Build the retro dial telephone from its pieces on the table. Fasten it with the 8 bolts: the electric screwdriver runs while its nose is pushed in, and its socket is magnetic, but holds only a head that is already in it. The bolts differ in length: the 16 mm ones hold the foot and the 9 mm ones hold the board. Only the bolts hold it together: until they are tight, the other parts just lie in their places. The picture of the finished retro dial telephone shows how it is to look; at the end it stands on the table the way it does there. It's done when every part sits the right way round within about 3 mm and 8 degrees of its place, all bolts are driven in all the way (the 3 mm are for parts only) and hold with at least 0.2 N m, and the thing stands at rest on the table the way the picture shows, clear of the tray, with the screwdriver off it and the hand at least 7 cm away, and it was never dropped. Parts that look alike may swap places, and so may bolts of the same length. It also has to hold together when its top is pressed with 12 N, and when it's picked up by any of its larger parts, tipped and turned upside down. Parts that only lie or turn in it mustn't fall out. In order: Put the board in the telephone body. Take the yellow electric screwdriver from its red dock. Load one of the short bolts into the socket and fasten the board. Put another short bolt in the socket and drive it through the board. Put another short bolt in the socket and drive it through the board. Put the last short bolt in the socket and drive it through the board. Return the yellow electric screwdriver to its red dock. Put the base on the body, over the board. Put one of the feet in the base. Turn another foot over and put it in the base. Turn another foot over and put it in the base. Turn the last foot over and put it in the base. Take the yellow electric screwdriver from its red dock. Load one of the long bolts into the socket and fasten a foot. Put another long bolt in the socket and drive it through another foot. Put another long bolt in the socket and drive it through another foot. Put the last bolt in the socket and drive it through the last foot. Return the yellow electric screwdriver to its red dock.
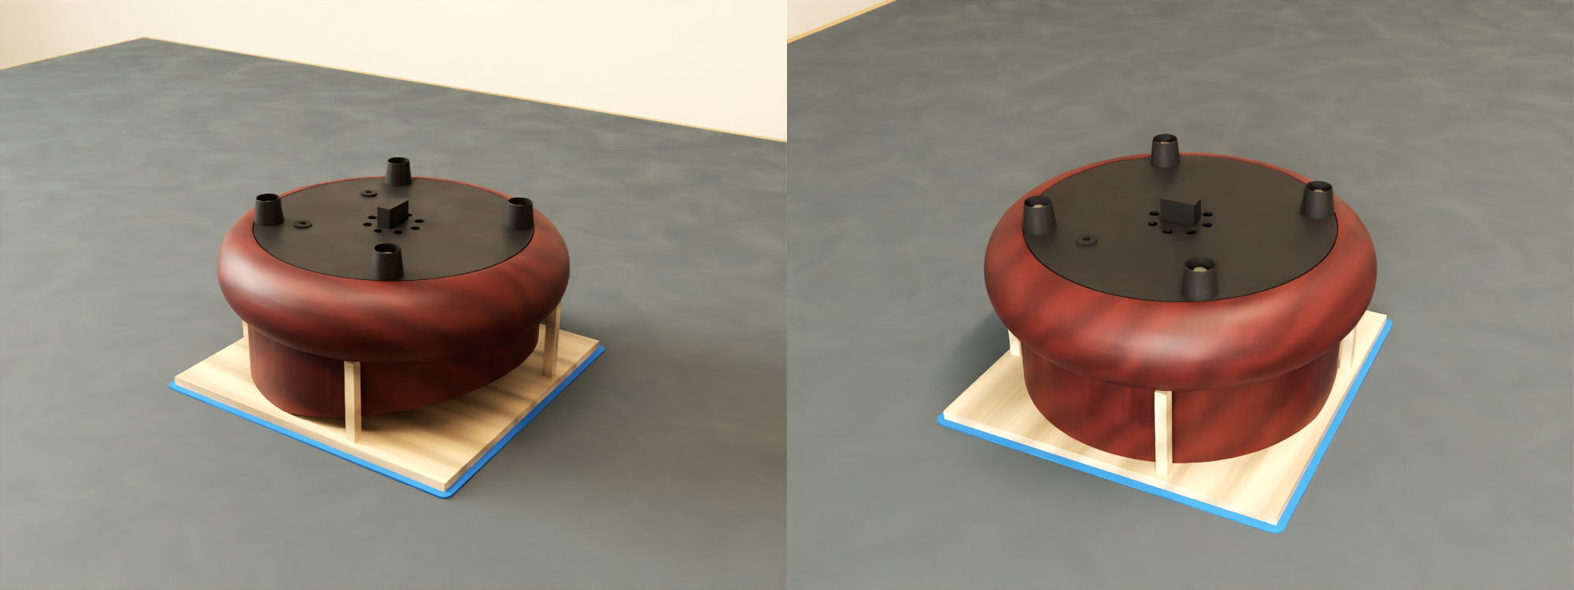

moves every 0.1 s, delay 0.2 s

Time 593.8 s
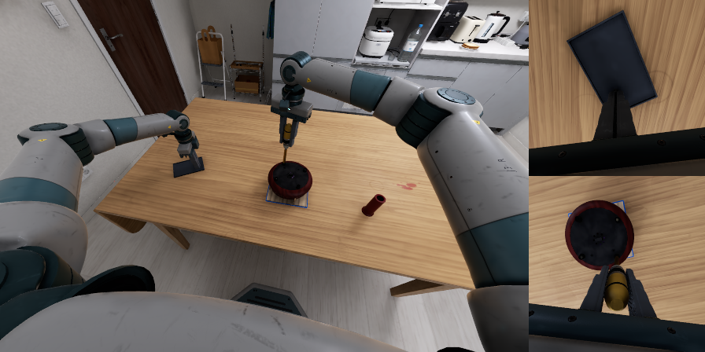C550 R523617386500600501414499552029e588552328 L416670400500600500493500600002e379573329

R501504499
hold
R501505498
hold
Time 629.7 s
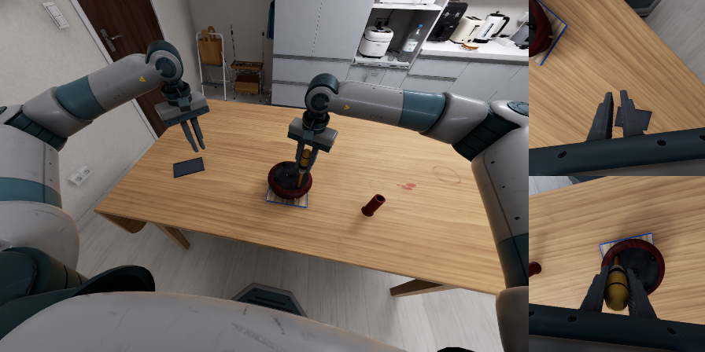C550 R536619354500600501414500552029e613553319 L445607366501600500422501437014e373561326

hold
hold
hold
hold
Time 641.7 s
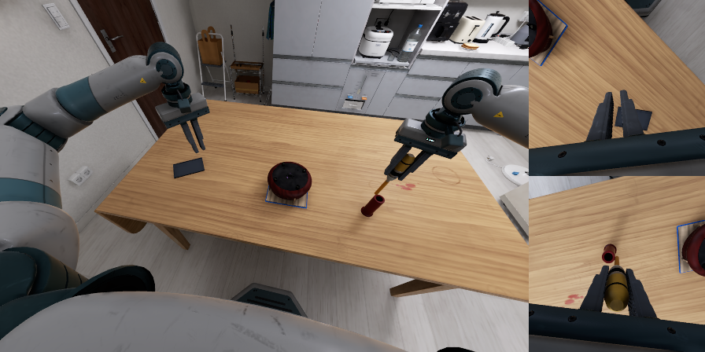C550 R608611341500600501414499552029e658557272 L444607366500600500422501437014e372561326

hold
hold
hold
hold
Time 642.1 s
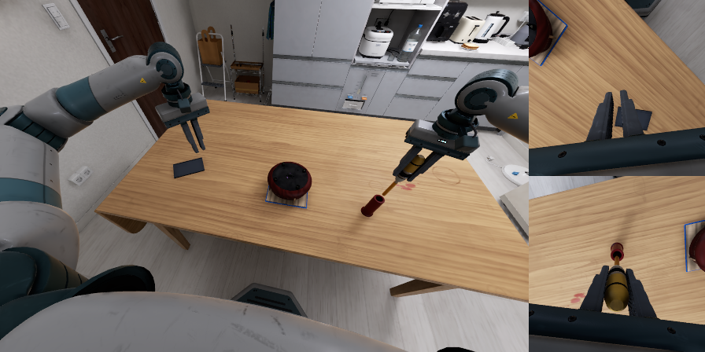C550 R611611340500600501414500552029e659557270 L445607366500600500422501437014e372561326

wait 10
R499501499
R499504499
R499514498
R498524498
R499536498
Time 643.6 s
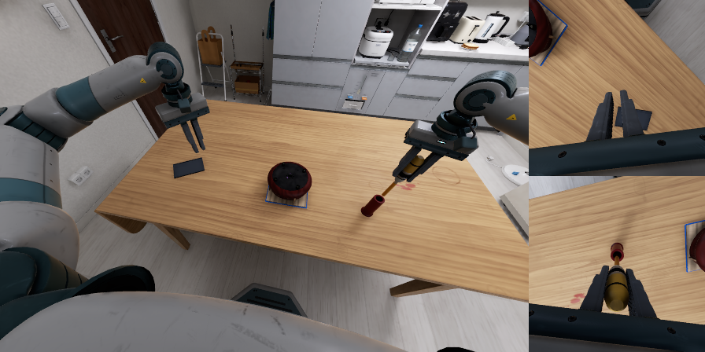C550 R611613340500600501414500552029e659558270 L445607366500600500422501437014e372561326

R499544498
R499548499
R499549499
R499544499
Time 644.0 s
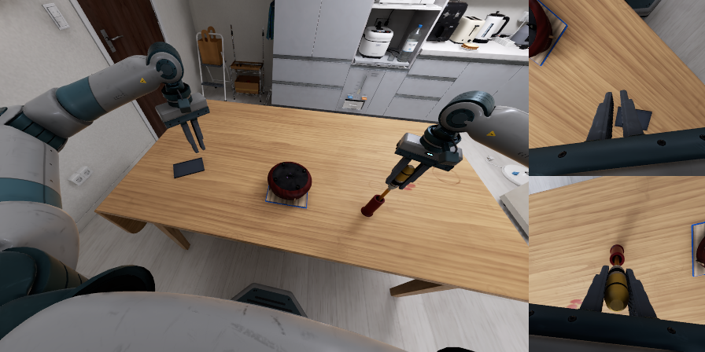C550 R611625340500600501414500552029e659563269 L445607366500600500422501437014e372561326

R500537499
R500528499
R500520499
R500514498
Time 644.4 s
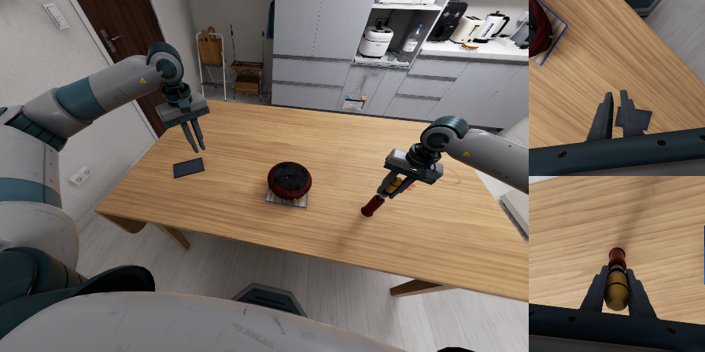C550 R611639340500600501414500552029e658569269 L445607366500600500422501437014e372561326

R500509499
hold
R500502498500500500527
R500501498
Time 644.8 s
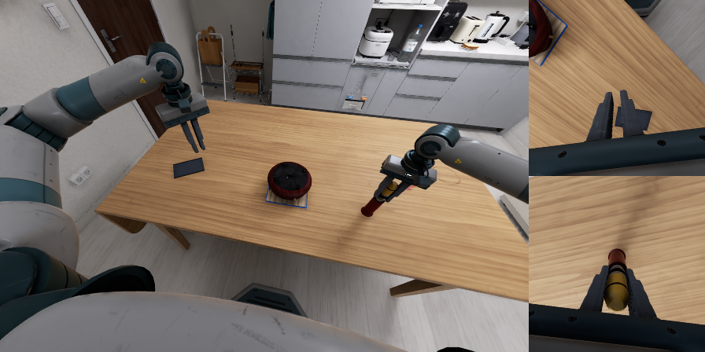C550 R611643340500600502414499552029e658571268 L445608366500600500422501437014e372561326

hold
hold
R500500498499500500500
hold
hold
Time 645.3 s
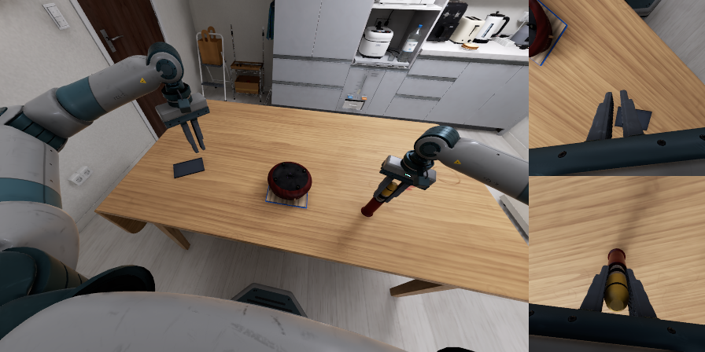C550 R611643340500600501414499552057e658571268 L445608366501600500422501437014e372561326

hold
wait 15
R500497499
R500490499
R500479499
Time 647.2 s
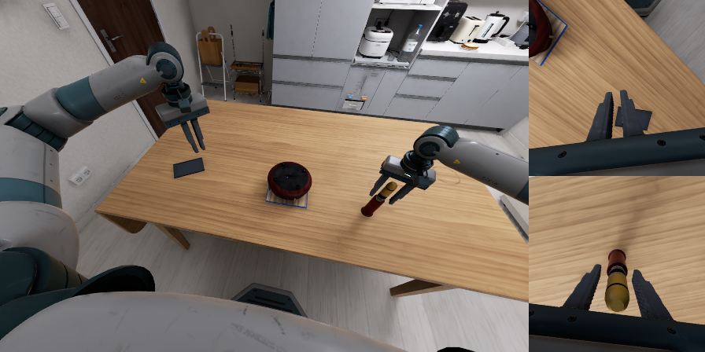C550 R611643340500600501414500552056e658571269 L445607366500600500422501437014e372561326

R499465499
R498452499e501479504
R499443499
R498441498500504500500
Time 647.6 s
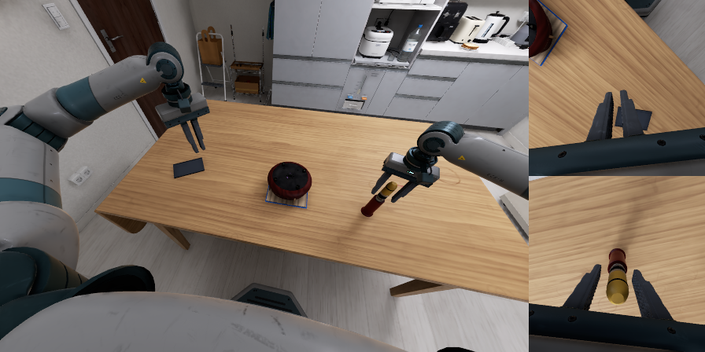C550 R611637340500600501414500552056e659567269 L445608366500600500422501437014e372561326

R496445495500512500500
R493451491500521500500
R489459487499532500500
R487468485499537501500
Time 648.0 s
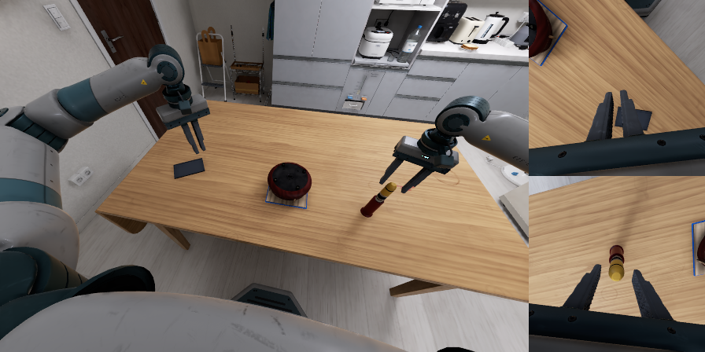C550 R610620339500600501418499557056e659561269 L445609366501600500422501437014e372562326

R488477486499534501500
R491486489499525501500
R495492493499515500500
hold
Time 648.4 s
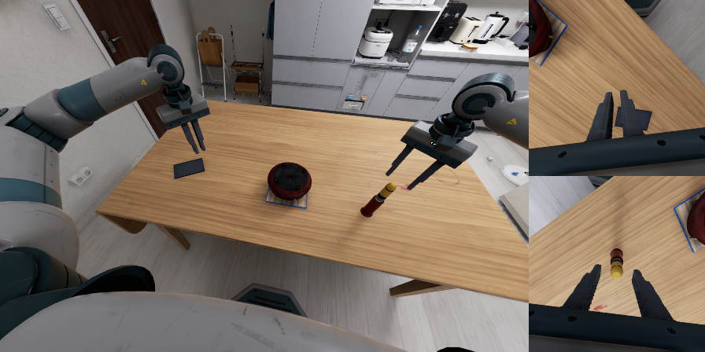C550 R607610335500600501444499583056e659558270 L445609366500600500422501437014e372562326

hold
hold
hold
hold
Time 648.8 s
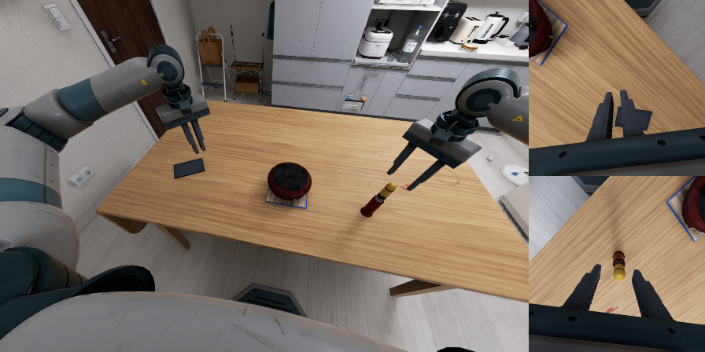C550 R606609334500600500452500588056e659558270 L445609366500600500422501437014e372562326

hold
hold
hold
hold
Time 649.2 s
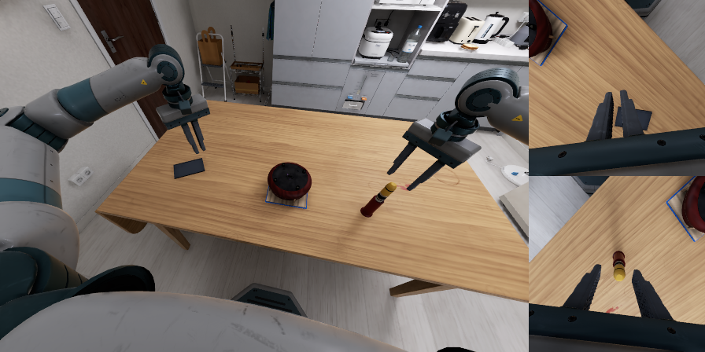C550 R606609334500600500452500588056e659558270 L445608366500600500422501437014e372562326

hold
hold
hold
hold
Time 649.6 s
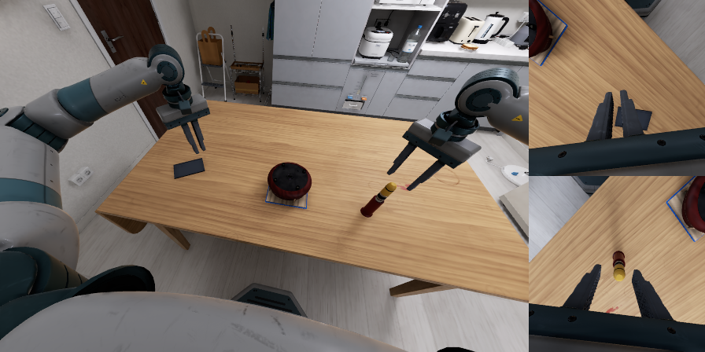C550 R606609334500600500452500588056e659558270 L445609366500600500422501437014e372562326

done
